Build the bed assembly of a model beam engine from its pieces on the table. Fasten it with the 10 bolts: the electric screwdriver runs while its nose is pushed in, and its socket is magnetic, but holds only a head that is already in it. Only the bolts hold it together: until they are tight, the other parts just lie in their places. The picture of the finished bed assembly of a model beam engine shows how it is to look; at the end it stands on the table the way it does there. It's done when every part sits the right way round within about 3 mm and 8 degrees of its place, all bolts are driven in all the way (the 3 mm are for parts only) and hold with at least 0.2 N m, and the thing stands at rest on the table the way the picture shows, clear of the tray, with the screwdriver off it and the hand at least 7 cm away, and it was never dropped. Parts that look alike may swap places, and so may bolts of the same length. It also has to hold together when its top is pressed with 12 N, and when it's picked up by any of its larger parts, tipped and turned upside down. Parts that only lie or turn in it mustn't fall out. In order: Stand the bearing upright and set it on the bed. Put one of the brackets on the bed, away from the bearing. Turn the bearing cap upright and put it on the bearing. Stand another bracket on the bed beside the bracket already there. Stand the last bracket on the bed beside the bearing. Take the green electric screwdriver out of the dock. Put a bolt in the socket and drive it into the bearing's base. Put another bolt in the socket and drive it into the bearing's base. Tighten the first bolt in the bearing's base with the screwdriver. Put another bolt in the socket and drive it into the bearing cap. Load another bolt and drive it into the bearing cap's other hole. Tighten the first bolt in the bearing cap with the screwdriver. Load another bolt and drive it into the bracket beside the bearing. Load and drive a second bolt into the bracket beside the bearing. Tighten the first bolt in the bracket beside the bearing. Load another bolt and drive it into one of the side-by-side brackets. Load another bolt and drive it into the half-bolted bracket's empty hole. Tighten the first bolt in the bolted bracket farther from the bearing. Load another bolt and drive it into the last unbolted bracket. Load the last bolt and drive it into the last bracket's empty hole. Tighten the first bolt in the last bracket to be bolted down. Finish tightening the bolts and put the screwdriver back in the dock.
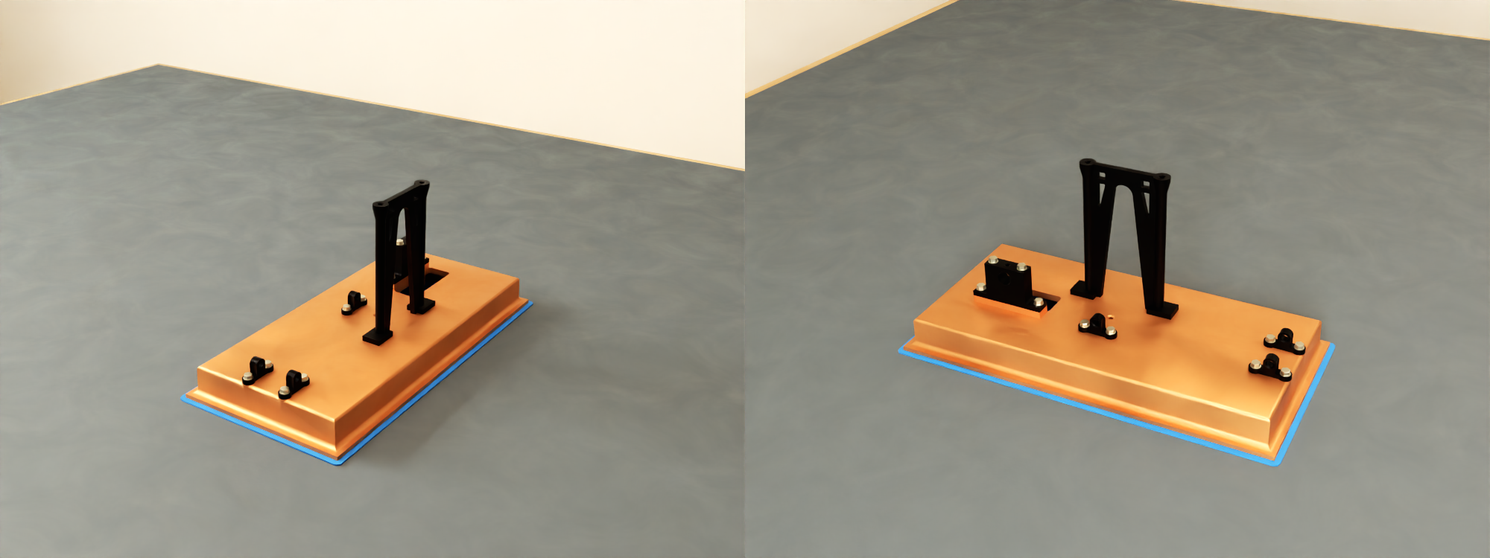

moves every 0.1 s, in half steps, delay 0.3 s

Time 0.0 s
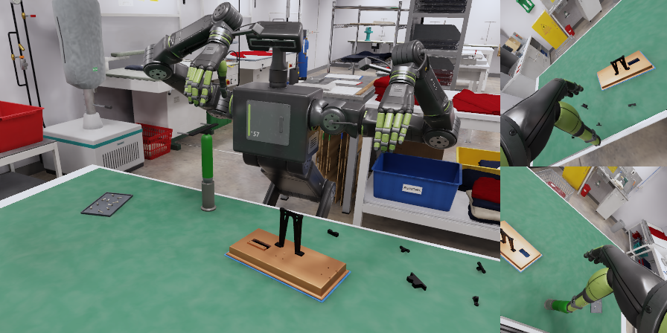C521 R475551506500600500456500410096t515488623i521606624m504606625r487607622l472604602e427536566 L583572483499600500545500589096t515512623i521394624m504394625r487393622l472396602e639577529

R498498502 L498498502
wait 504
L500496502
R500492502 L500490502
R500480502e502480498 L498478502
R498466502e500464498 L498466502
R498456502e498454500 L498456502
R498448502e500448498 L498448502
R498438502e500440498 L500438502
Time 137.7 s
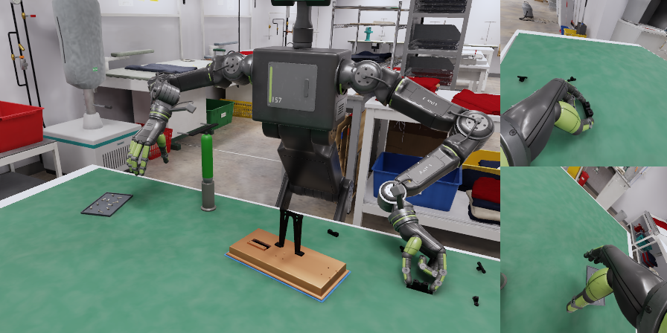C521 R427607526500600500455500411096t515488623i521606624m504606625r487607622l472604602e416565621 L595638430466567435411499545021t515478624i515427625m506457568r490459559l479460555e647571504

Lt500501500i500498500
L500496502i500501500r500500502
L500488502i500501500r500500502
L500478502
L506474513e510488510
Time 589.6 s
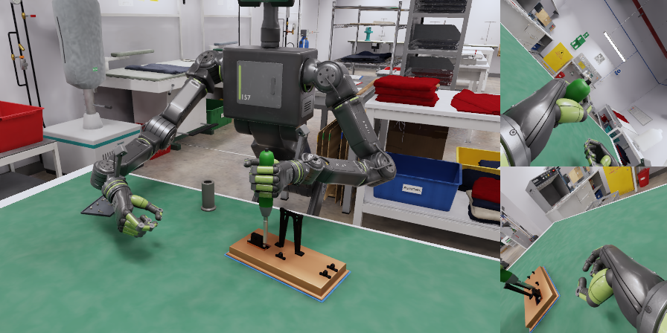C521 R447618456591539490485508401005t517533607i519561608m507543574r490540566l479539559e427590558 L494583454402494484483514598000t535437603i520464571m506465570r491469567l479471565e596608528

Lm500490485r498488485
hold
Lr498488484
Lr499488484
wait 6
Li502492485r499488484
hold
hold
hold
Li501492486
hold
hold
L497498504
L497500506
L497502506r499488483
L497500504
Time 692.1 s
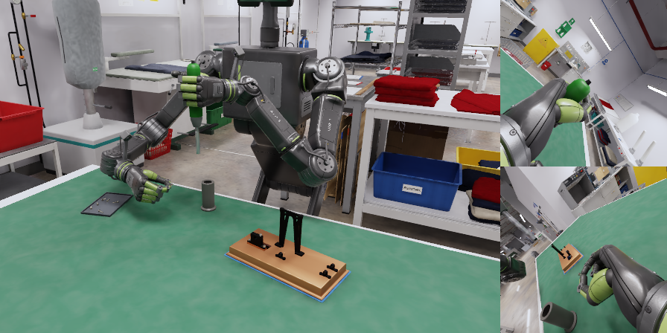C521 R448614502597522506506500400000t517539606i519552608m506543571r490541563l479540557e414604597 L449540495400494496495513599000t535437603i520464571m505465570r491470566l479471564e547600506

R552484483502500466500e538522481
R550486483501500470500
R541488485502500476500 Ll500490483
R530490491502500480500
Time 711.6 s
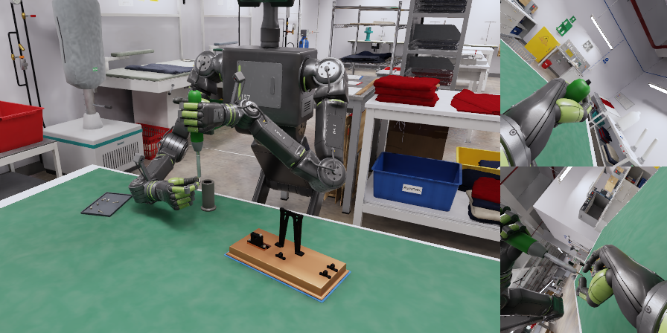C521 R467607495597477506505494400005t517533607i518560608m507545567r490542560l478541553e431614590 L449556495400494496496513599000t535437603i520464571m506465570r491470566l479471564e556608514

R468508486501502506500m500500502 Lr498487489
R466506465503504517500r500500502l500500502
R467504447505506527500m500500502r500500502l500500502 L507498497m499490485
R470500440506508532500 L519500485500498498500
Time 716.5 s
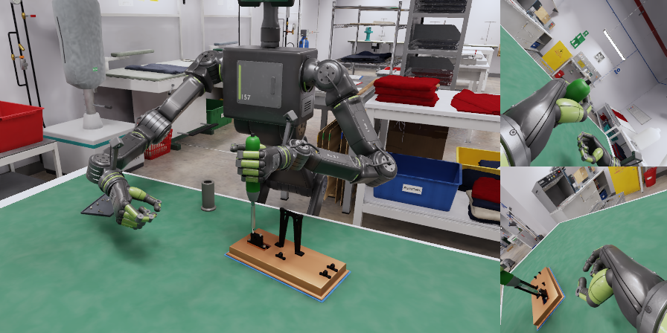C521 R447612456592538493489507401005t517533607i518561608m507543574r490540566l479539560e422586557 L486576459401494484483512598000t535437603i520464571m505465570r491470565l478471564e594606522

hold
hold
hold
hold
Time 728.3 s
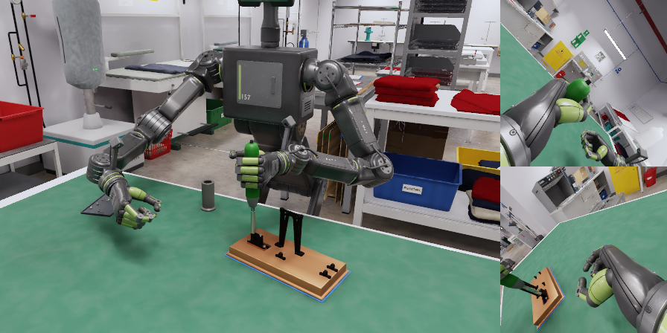C521 R447612456592538493489507401005t517533607i518561608m507543574r490540566l479539560e422586557 L486580459402495483483513598000t535437603i520464571m505465570r491470565l479471564e592608524

L501482504
L502484502l501490483
L504484499
L512488492m500490485e518480481
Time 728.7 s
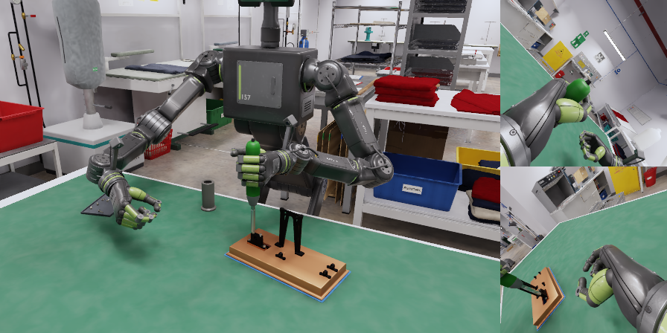C521 R447612456592538493489507401005t517533607i518561608m507543574r490540566l479539560e422586557 L486578459402494483483513598000t535437603i520464571m506465570r491470565l479471564e593608524

L521494487l500490483
L521498487
L514500492e506496501
L507500497
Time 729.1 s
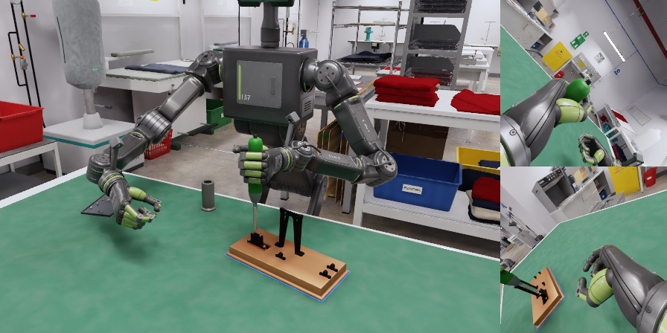C521 R447612456592538493489507401005t517533607i518561608m507543574r490540566l479539560e422586557 L489576457402493483483513598000t535437603i520464571m506465570r491470565l479471564e596605522

hold
hold
hold
L500496502
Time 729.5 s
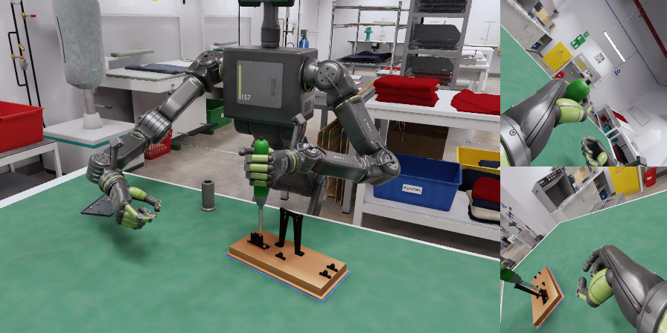C521 R447612456592538493489507401005t517533607i518561608m507543574r490540566l479539560e422586557 L491577456402493484483513598000t535437603i520464571m506465570r491470565l479471564e596605523

Li502492485m500490485
hold
hold
hold
hold
Lm499490485
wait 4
Lm500490485
hold
Li501492485
hold
hold
hold
Ll499490483
L499500504
L501504504m500490485
Ll500490483
L502500502
L499500504
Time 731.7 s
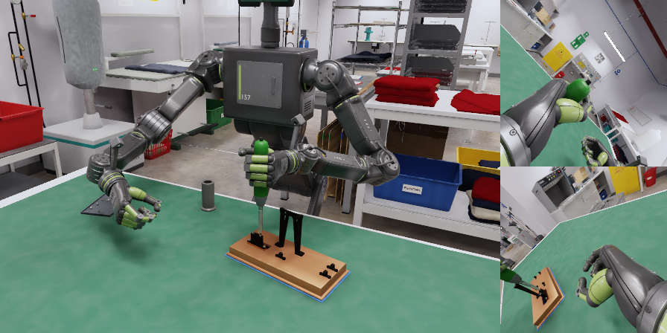C521 R447612456592538493489507401005t517533607i518561608m507543574r490540566l479539560e422586557 L491577456402493484483513598000t535437603i520464571m505465570r491470565l478471564e596605524

L497500504
L497500504m501490485
L496500501
L496502501
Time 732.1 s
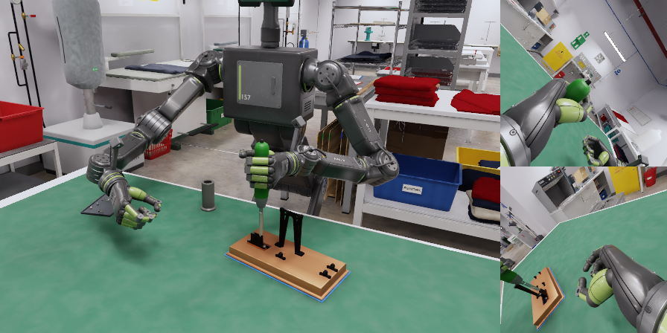C521 R447612456592538493489507401005t517533607i518561608m507543574r490540566l479539560e422586557 L491578456402493483483513598000t535437603i520464571m505465570r491470565l478471564e596606524

L496504501500500498500r498486490
hold
hold
L500504502m500490485
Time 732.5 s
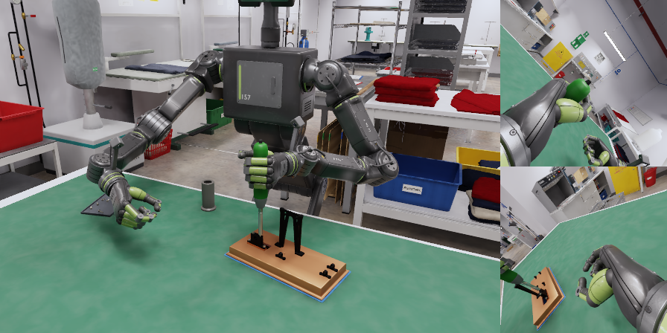C521 R447612456592538493489507401005t517533607i518561608m507543574r490540566l479539560e422586557 L490578456402494484483513598000t535437603i520464571m506465570r491470565l478471564e596606524

hold
hold
Ll501490483
Lr499487489
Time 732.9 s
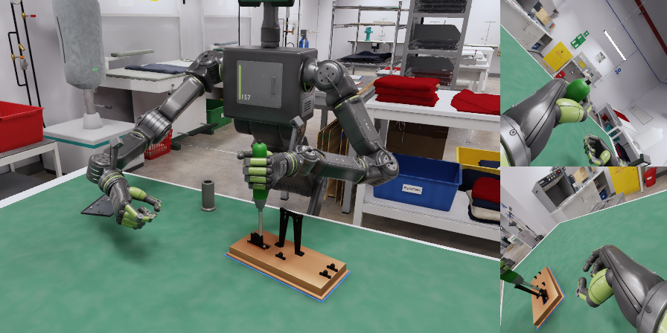C521 R447612456592538493489507401005t517533607i518561608m507543574r490540566l479539560e422586557 L490579456401495484483513598000t535437603i520464571m506465570r491470566l478471564e596606523

hold
Ll500490483
Lm499490485
hold
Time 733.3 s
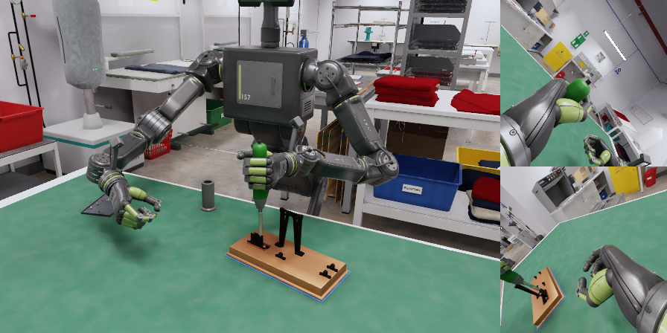C521 R447612456592538493489507401005t517533607i518561608m507543574r490540566l479539560e422586557 L490579456401495484483513598000t535437603i520464571m506465570r491470566l479471564e596606523

hold
R497498506 L500504502
R487502518501498508500t500503499i500497499m500500499r500500499l500500499
R473506536499498516500t501505498i501496498m500500497r500500497l500500497e463504536 L500502502r498487489
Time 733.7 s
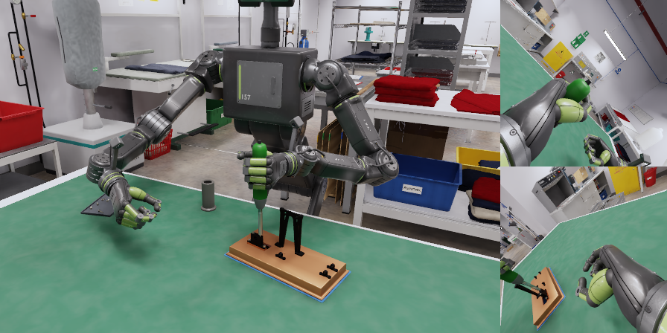C521 R447612456592538493489507401005t517533607i518561608m507543574r490540566l479539560e422586557 L490579456401495484483513598000t535437603i520464571m505465570r491470565l479471564e596606523

R459508558497496526500l501500497 L500502502
R448510572498494532500t500499501i500501501m499500502r500500501l500500501 Lm500490485
R443512577498492534500m500500502l500500502
R443514579497492536500m500500502
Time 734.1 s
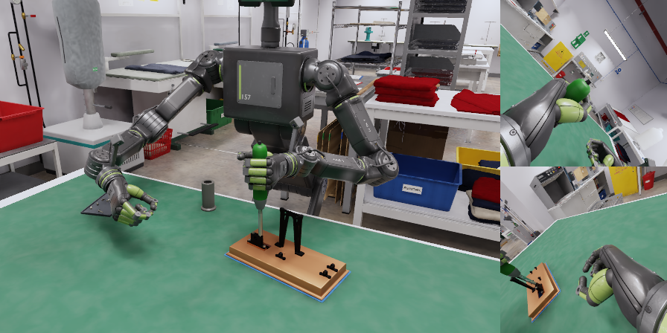C521 R442613462589546494490506401000t518536605i519558606m507543572r490540564l479539558e418586561 L490579456401495484483513598000t535437603i520464571m505465570r491470565l479471564e596606524

R443514579499492536500t500499500m500500501
R443516577499492536500 Li501493484
R442516575497492536500 L500504502
R441516577497492536500e461476568
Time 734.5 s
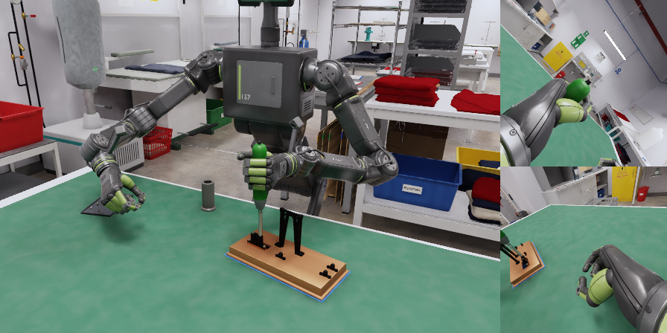C521 R428618481571571498494502400002t517534607i518560608m506543574r490540566l479539559e403586582 L490579456401495484483513598000t535437603i520464571m505465570r491470565l479471564e596606524

R441516577499492536500
R445518577500494535500
R447518580498494534500
R447516580497492536500 L502504500
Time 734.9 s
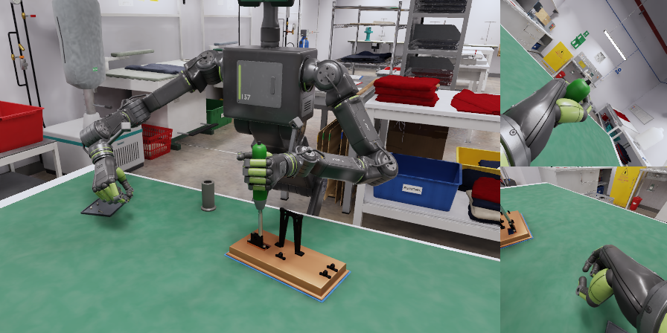C521 R414623498548588500500500400002t518534606i518560608m506543574r490540566l479539559e395582598 L490579456401495484483513598000t535437603i520464571m505465570r491470565l479471564e596606524

R445516577499492536500
R444518573499494536500 Lm500490485l499490483
R447520570498494534500
R456524561499494528500
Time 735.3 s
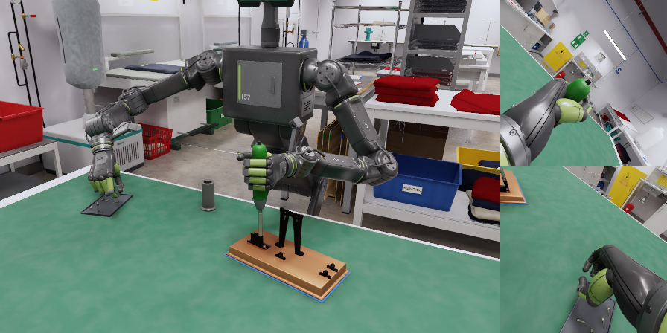C521 R401627516522597500505499400002t518534606i518560608m506543574r490540566l479539559e391575614 L490580456401496484483513598000t535437603i520464571m505465570r491470565l479471564e596606524

R474528540501496518500
R493530517501498508500 L502504500
R499518504
R502506500 Lm501490485l500490483
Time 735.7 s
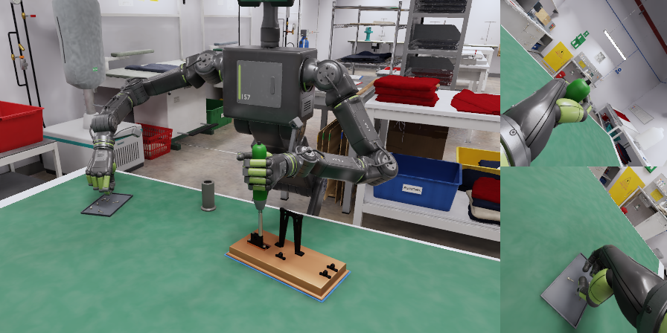C521 R391632528502600500508500400002t518534606i518560608m506543574r490540566l479539559e390570624 L490580456401496484483514598000t535437603i520464571m505465570r491470565l478471564e596606524

L502504500
Li502492485
hold
L502504500
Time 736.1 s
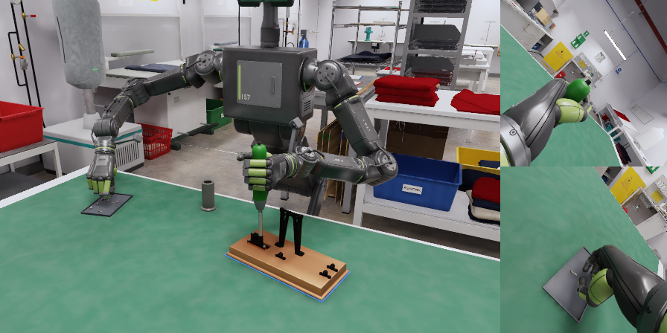C521 R390636529500600500509500400002t518534606i518560608m506543574r490540566l479539559e390570626 L490580456401496483483513598000t535437603i520464571m506465570r491470565l478471564e596606524

Lm500490485
Ll500490483
L502504500
hold
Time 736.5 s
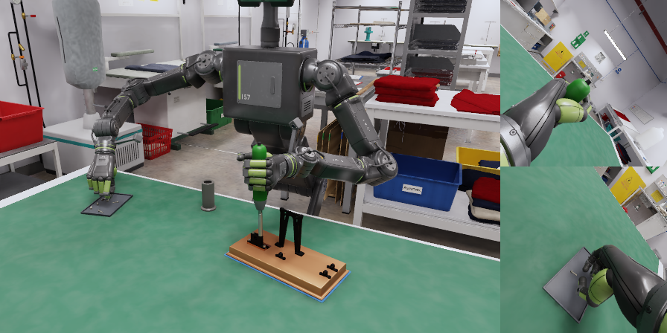C521 R390636529500600500509500400002t518534606i518560608m506543574r490540566l479539559e390570626 L490580456401496483483513598000t536437603i520464571m506465570r491470565l479471564e596606524

L502504500i501492485
Lm500490485
hold
hold
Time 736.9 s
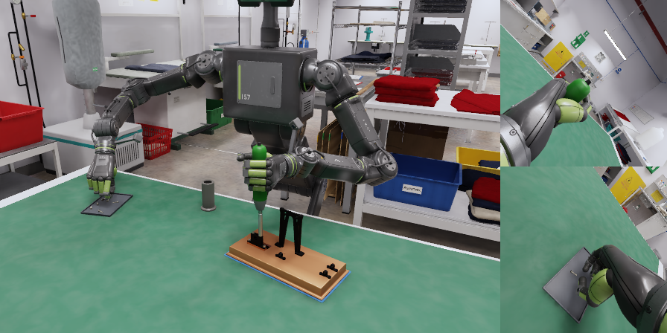C521 R390636529500600500509500400002t518534606i518560608m506543574r490540566l479539559e390570626 L490580456401495483483513598000t536437603i520464571m506465570r491470565l479471564e595606524

L502504502m499490485
hold
Ll501490483
hold
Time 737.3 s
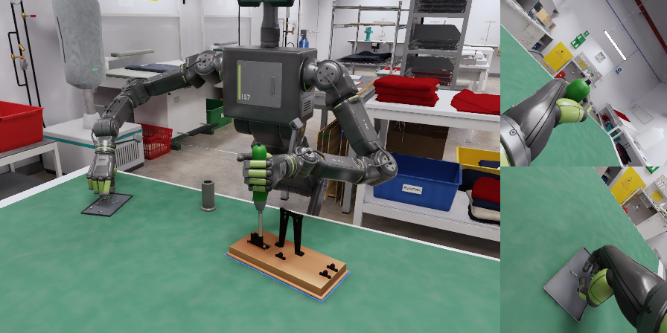C521 R390636529500600500509500400002t518534606i518560608m506543574r490540566l479539559e390570626 L490580456401495483483513598000t536437603i520464571m506465570r491470565l479471564e595606524

hold
hold
Ll500490483
L502502500m500490484
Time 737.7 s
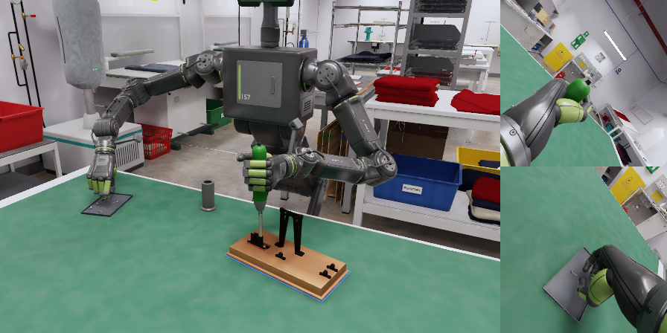C521 R390636529500600500509500400002t518534606i518560608m506543574r490540566l479539559e390570626 L490580456402495483483514598000t535437603i520464571m505465570r491470565l479471564e595607525

L502500500
L502498500
L502498500
L502498500
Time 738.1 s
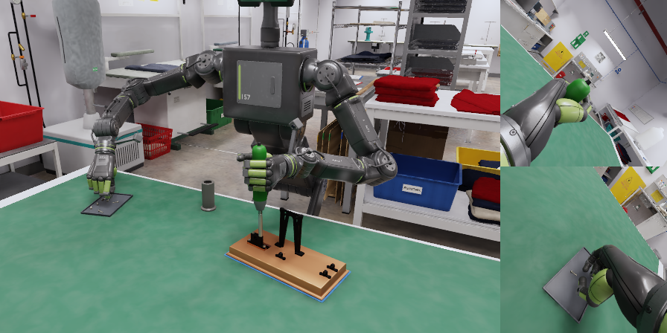C521 R390636529500600500509500400002t518534606i518560608m506543574r490540566l479539559e390570626 L490580456401495483483514598000t535437603i520464571m505465570r491470565l479471564e595606524

hold
hold
L502502502
L502504502m500490484
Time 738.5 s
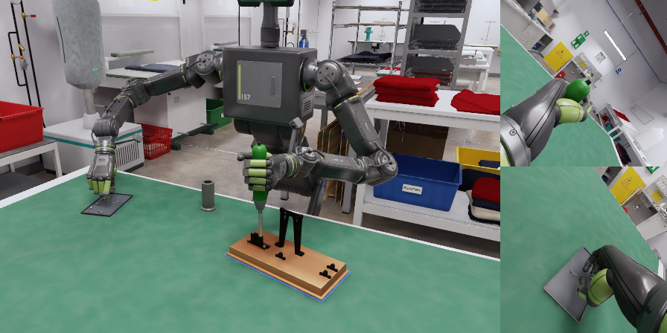C521 R390636529500600500509500400002t518534606i518560608m506543574r490540566l479539559e390570626 L490580456401495483483513598000t535437603i520464571m505465570r491470565l479471564e595606524

L502504500
L502504500
hold
Li501493484
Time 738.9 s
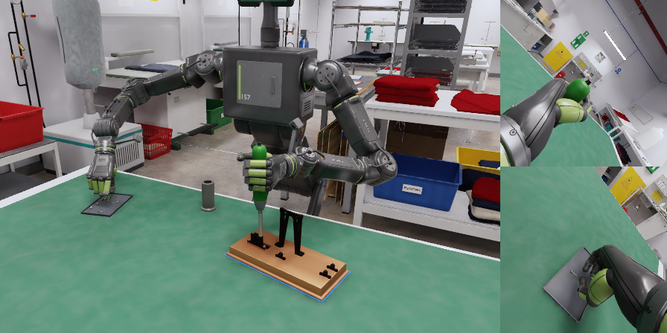C521 R390636529500600500509500400002t518534606i518560608m506543574r490540566l479539559e390570626 L490580456401495484483514598000t535437603i520464571m505465570r491470565l479471564e595606524

hold
hold
hold
Ll499490483
